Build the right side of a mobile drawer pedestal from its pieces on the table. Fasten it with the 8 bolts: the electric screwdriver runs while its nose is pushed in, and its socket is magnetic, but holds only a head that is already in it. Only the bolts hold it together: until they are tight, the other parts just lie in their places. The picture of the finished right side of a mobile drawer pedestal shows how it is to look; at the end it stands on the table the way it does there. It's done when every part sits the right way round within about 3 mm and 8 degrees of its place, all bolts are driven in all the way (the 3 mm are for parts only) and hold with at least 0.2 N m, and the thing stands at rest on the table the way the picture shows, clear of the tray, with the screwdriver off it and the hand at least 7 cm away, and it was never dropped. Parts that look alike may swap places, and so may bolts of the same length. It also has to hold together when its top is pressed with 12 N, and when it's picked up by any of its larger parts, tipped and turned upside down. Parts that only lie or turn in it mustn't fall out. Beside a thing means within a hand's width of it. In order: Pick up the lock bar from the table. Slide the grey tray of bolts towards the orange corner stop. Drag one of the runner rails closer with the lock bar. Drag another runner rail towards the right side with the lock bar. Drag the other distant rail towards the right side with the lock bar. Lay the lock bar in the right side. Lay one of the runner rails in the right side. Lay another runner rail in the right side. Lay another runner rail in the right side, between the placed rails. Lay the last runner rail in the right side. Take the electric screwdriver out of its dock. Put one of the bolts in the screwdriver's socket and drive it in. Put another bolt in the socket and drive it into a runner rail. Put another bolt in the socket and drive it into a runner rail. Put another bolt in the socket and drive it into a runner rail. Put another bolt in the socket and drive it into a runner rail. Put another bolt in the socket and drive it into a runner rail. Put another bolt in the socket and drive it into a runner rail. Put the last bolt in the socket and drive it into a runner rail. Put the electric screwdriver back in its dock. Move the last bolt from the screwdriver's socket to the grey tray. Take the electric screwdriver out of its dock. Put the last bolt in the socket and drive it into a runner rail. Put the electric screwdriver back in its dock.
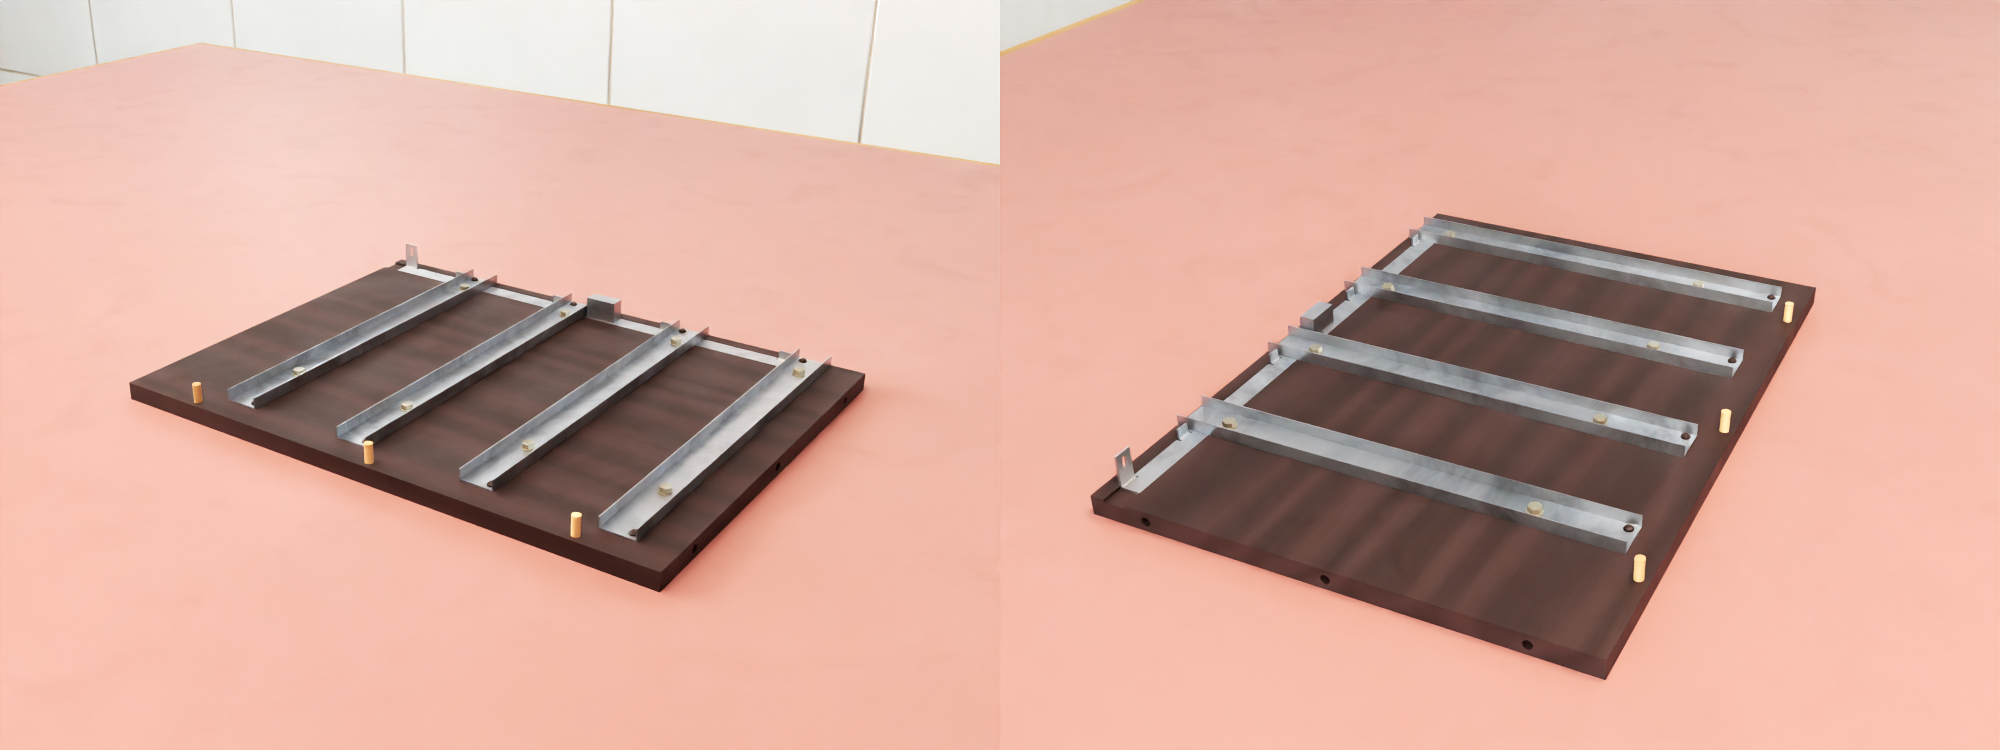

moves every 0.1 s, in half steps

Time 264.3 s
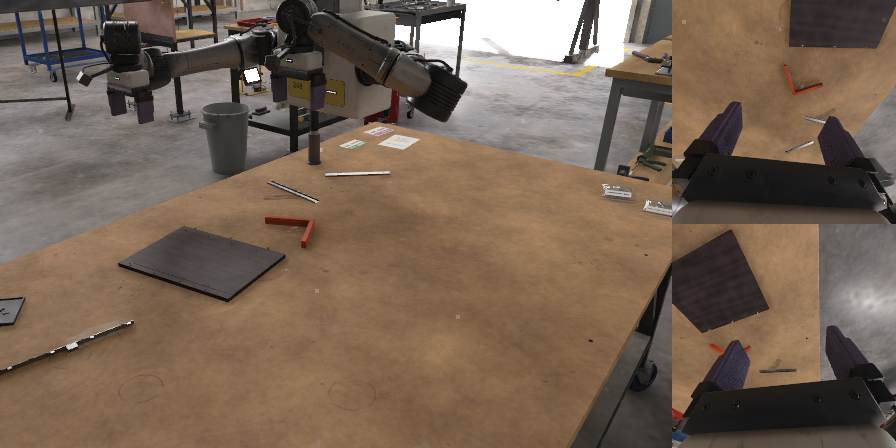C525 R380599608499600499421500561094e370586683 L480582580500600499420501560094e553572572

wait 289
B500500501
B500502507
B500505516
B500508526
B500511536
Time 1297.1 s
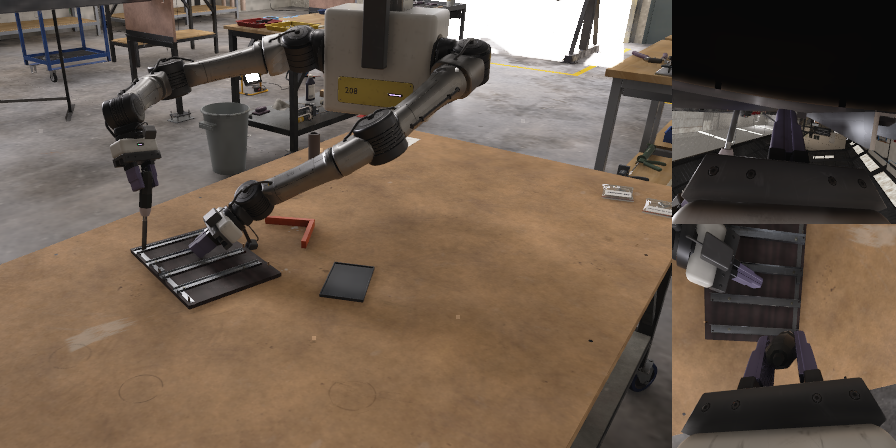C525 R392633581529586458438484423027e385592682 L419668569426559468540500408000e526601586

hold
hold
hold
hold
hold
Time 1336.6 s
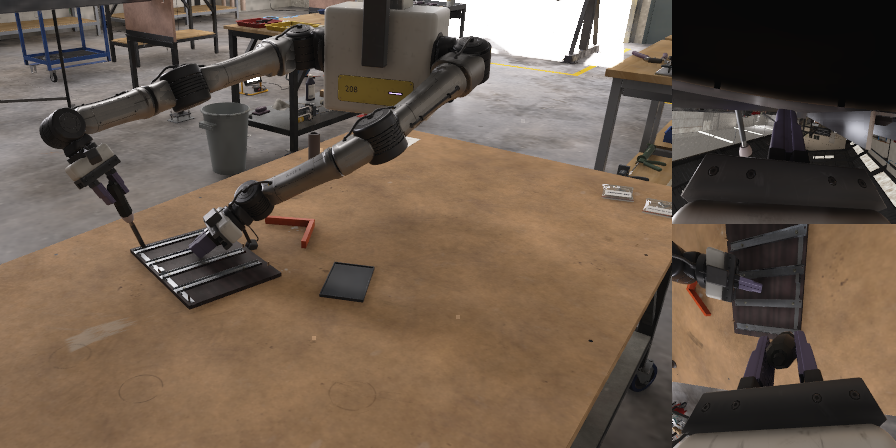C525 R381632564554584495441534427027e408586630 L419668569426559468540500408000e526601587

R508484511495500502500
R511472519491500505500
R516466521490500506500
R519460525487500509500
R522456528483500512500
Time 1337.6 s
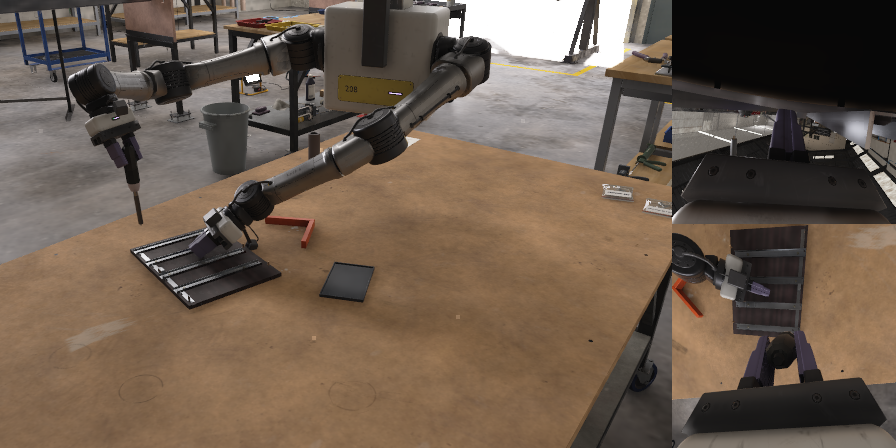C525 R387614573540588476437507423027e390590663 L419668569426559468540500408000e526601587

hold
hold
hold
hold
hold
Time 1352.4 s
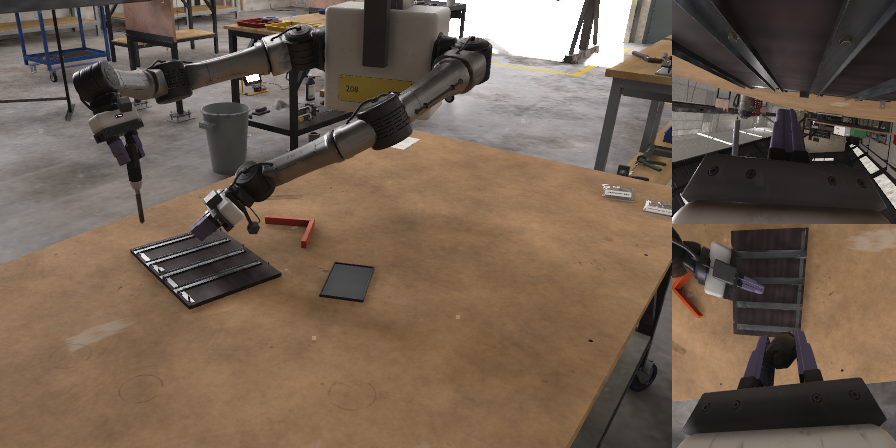C525 R389614574539588474437505422027e389590664 L421657570428561468540500409000e527591582

hold
hold
L501500498502500501514
L506500496505494503510
L511498490510488503500
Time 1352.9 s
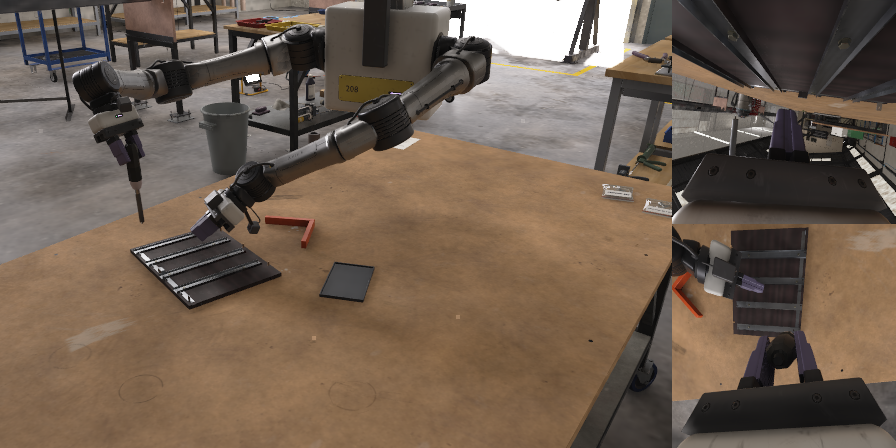C525 R389614574539588474437505422027e389590664 L421657569428561468543503410000e528591581

L521498484516478503500
R498498499 L530498475524468505500
L538498467532458507500
L545498462539450508500
L550498460545444508500
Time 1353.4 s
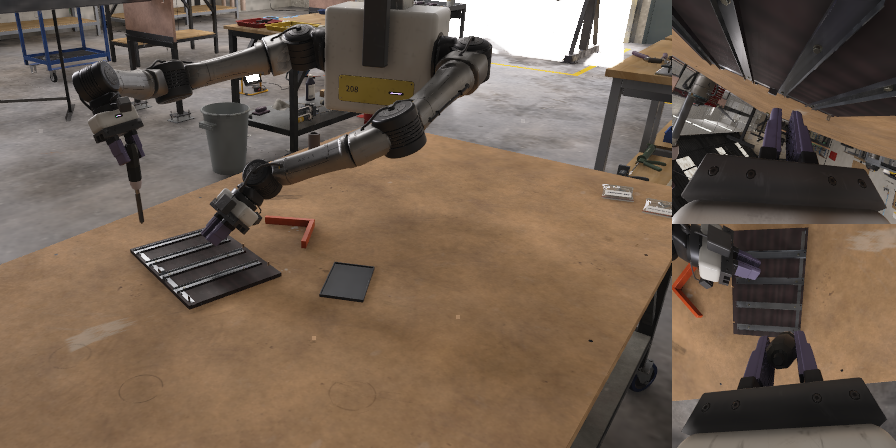C525 R388613574539588474437505422027e389590664 L429656563436566462567524430010e535594577

R500496500 L553498459547438509500
R500482500 L556500458548436510500
R506468501 L559502462546434511500
R533464500496504498500 L559500464544434510500
R561472498492506494500 L560502469544434510500e536512486
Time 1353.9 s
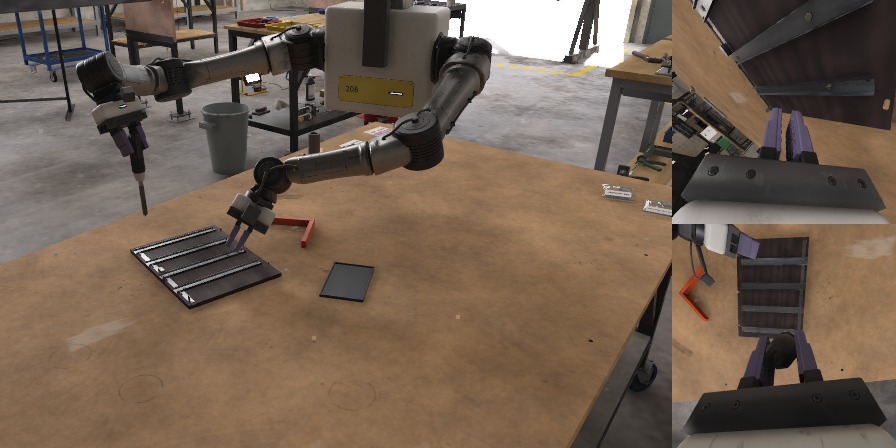C525 R393608574539587471436504423027e389589664 L445655551454579460586550499010e546599572

R583490498487508489500 L560504471544434510500
R593504496486510489500 L559506475543434507500
R598510494486512489500 L556508480541432507500
R600510495486512489500 L553506483539432506500
R600508495486512489500 L553506486539430506500
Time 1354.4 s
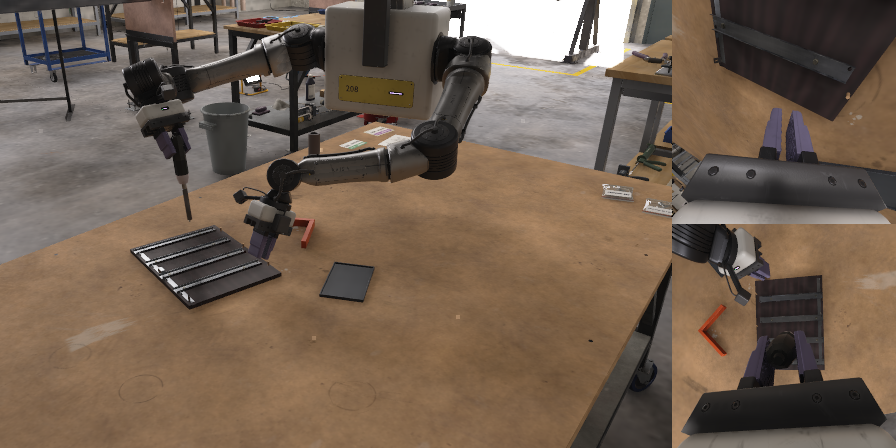C525 R417609573544579457429501430027e388595670 L459656545470590469562544565010e554603570

R600506495486510489500 L553504488539430506500
R599504497484510488500 L552504489539430506500e526512497
R597504498484512488500 L548504492539430503500
R595504497484512488500 L546504496538430500500
R597504496486512489500 L546506502538430499500
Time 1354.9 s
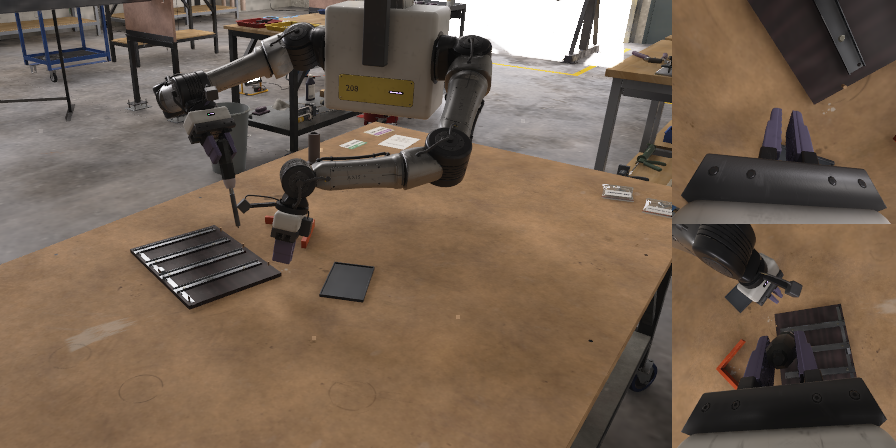C525 R443610572546567442422499437027e390602671 L473658543482597486506515599010e560607570

R599502497484512488500 L544502501538430499500
R598502499484512488500 L542502500539430497500
R596502500483512489500 L539500503538430494500e519510498
R596502500483512489500e533546469 L538500505538430494500
R590500501486510489500 L534498503539430492500
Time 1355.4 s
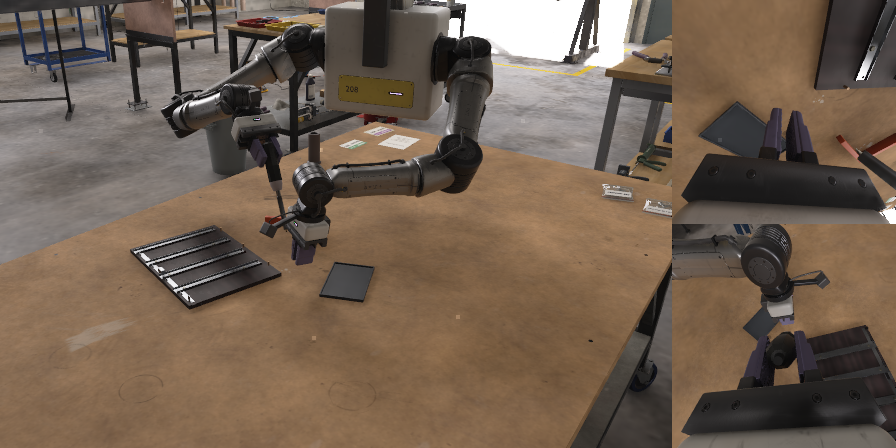C525 R468611572544553428415498447027e397613665 L484658543486598511445483582010e566610570

R582498504486510489500 L531498504540430491500
R558498504488508492500 L526496506541432489500
R537498502492506494500 L523494507542434487500
R516498499 L519496507545436486500
L516498503545436484500
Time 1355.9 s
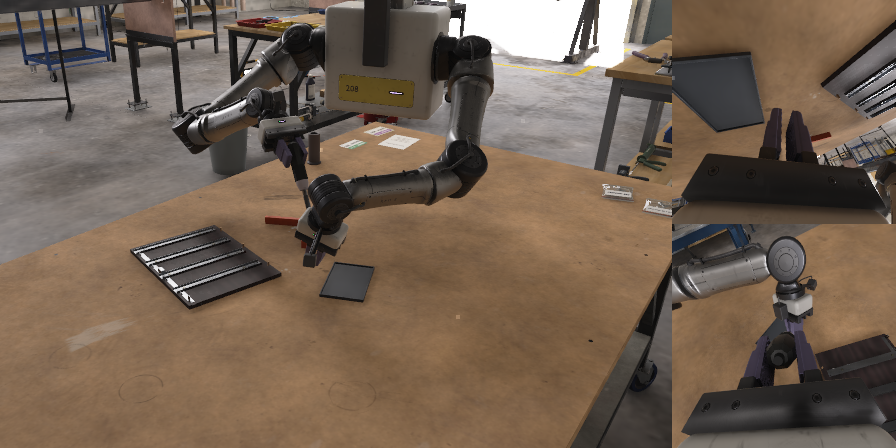C525 R479611572543545422413500451027e405622660 L491658545483592535410470533010e568614571

L515502501547436481500
L513504500547440481500
L512508499547442481500
L511512496545448480500
L507512495540456482500
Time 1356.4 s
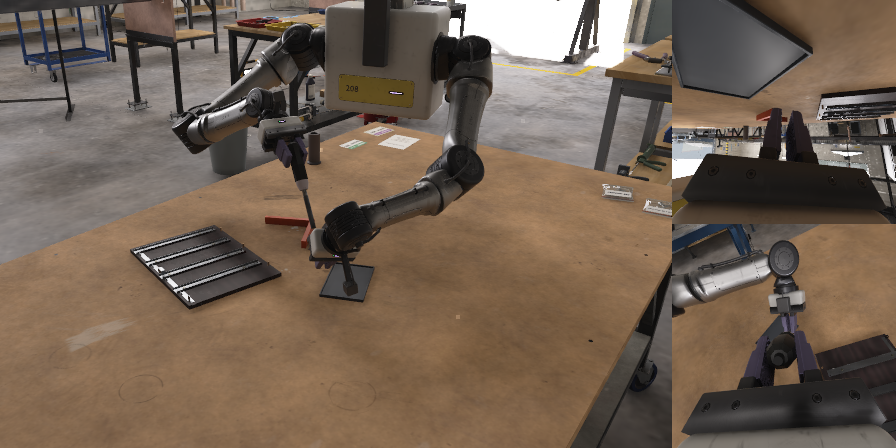C525 R479611572543546422413500451027e405622660 L495660545470574561406490467010e567617573

L502506496533464487500
L495490506522474491500
L490476515514484494500e516504499
L489468519
L490470515
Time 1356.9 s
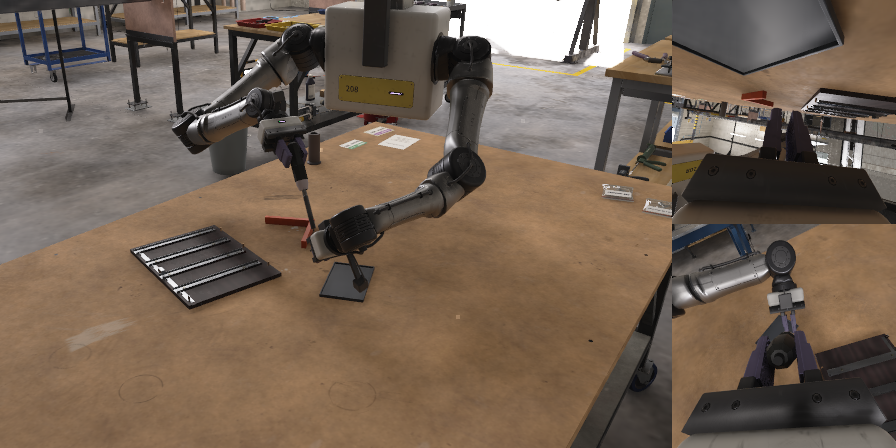C525 R479611572543546422413500451027e405622660 L493655548464566566413502451010e568618574

L496482509
hold
hold
hold
hold
hold
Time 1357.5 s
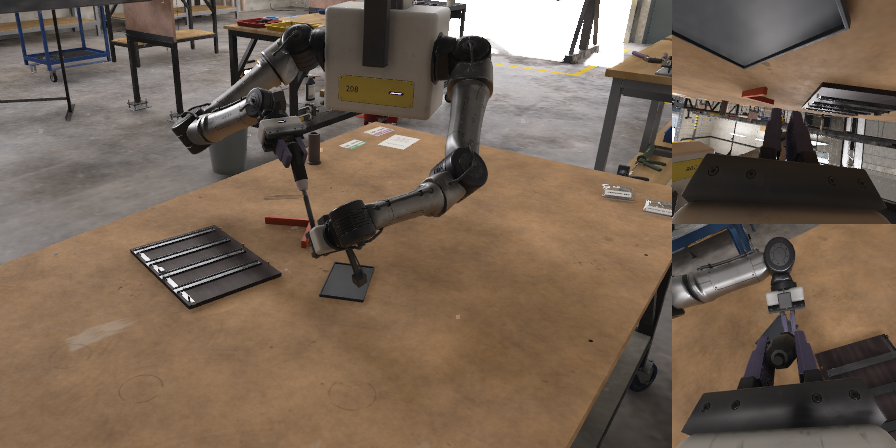C525 R479611572543546422413500451027e405622660 L493654549464566566413501451010e569619573

hold
hold
hold
hold
hold
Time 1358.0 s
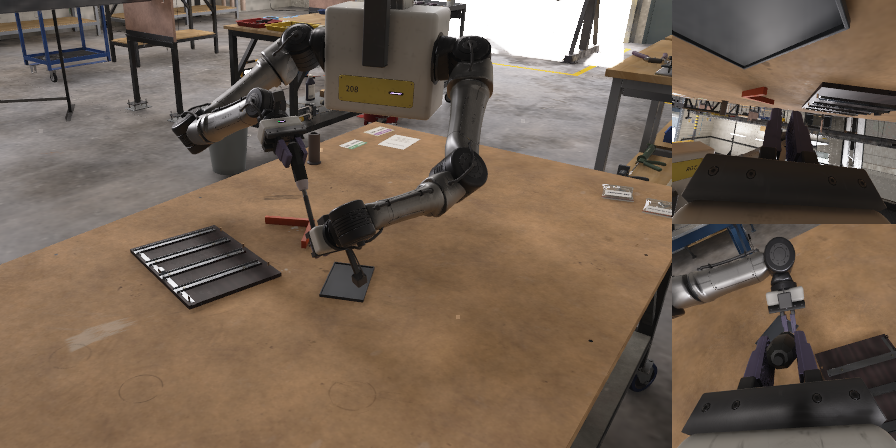C525 R479611572543546422413500451027e405622660 L493654549464566566413501451010e569619574

hold
hold
hold
hold
hold
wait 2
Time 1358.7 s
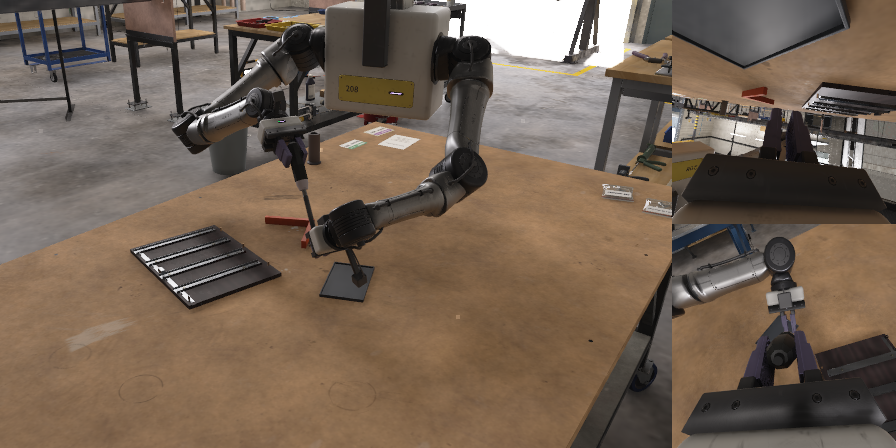C525 R479611572543546422413500451027e405622660 L493654549464566566413501451010e569619573

hold
hold
hold
hold
hold
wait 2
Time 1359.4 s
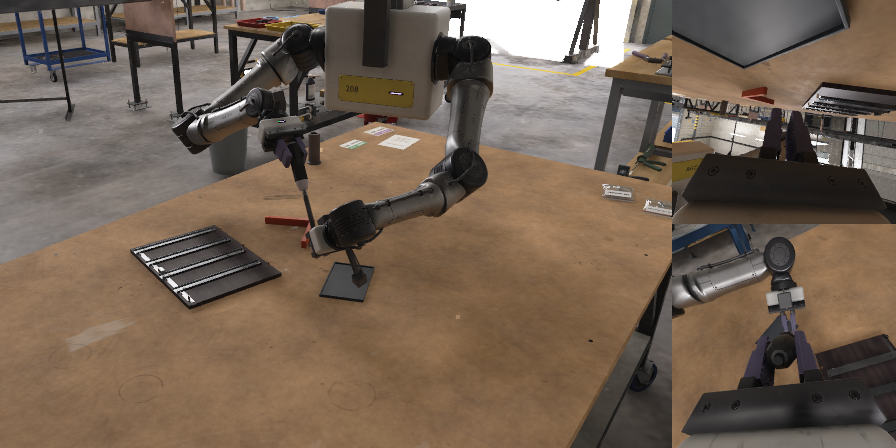C525 R479611572543546422413500451027e405622660 L493654549464566566413501451010e569619573

hold
hold
hold
hold
hold
hold
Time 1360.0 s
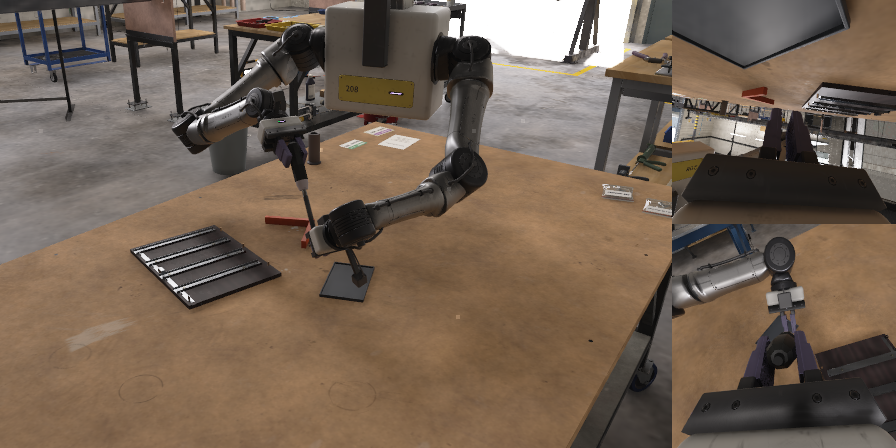C525 R479611572543546422413500451027e405622660 L493654549464566566413501451010e569619574

hold
hold
hold
hold
hold
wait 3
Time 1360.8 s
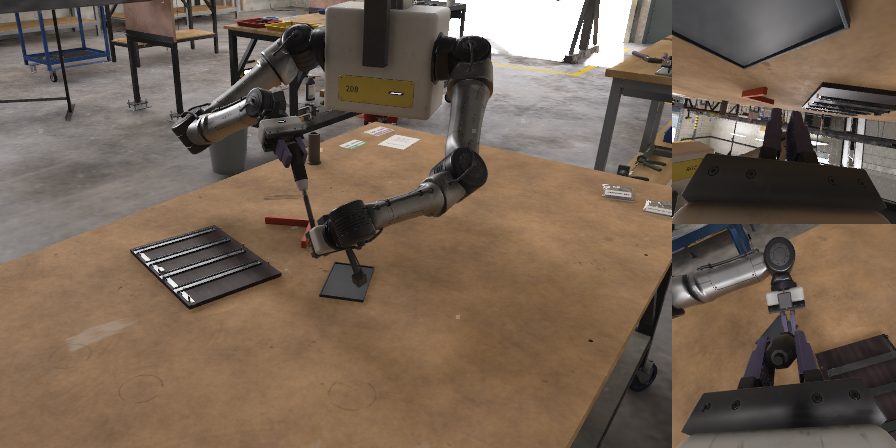C525 R479611572543546422413500451027e405622660 L493654549464566566413501451010e569619574

hold
hold
hold
hold
hold
L499500502502500501500
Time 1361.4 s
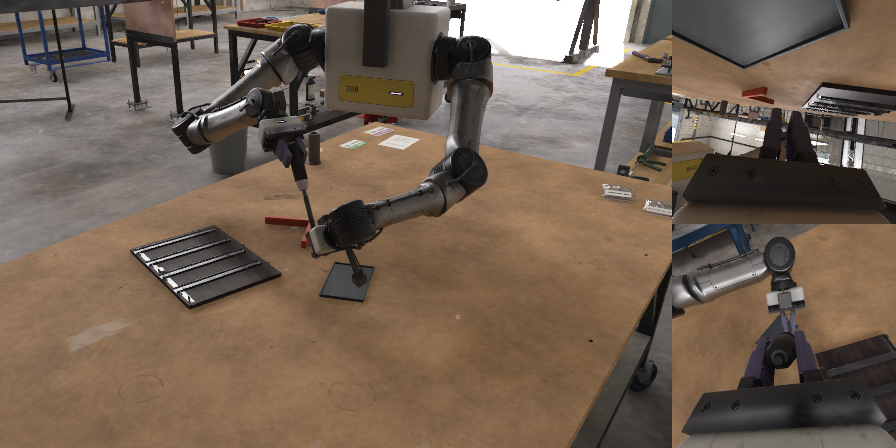C525 R479611572543546422413500451027e405622660 L493654549464566566413501451010e569619573

L498500504507500503500
L497500505515500510500
L495498506524500514500
L495498506528500516500
L496496509532500517500
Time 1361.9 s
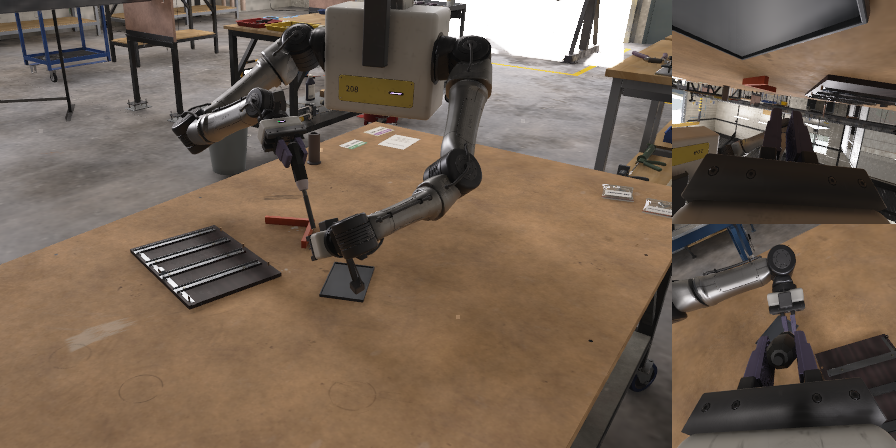C525 R479611572543546422413500451027e405622660 L492654551459552575413501451010e566620575

L496496509532498517500
L497498507533498518500
L497498507531500519500
L497496507529500518500
L497496505526500515500
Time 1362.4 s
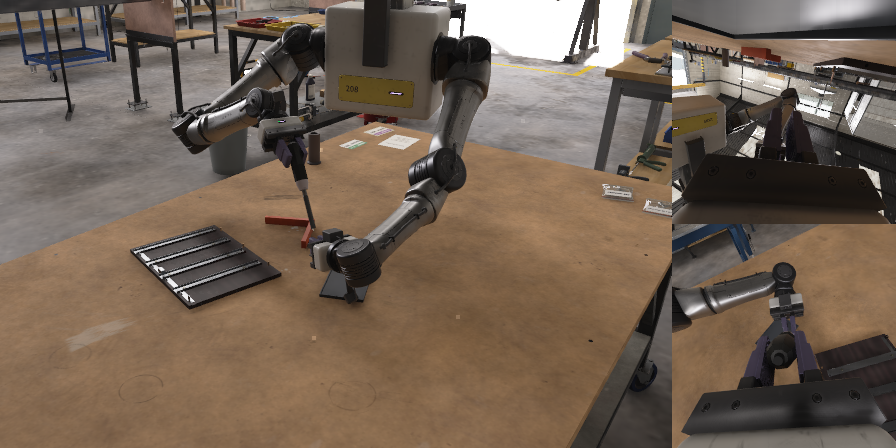C525 R479611572543546422413500451027e405622660 L491653553452521585413501451010e557619577

L498498504520502510500
L498498504513502506500
L499498502505500503500
hold
hold
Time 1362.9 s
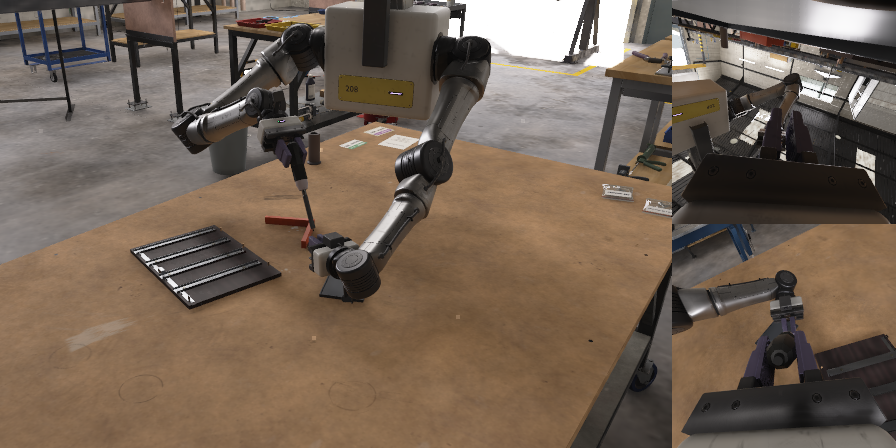C525 R479611572543546422413500451027e405622660 L491652554451510587413501451010e551616578

hold
hold
hold
hold
hold
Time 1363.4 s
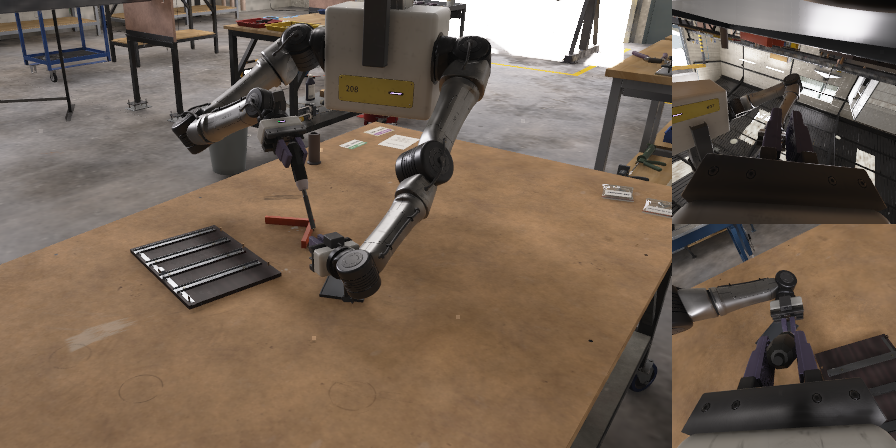C525 R479611572543546422413500451027e405622660 L491653554451510587413502451010e551616578

hold
hold
hold
hold
hold
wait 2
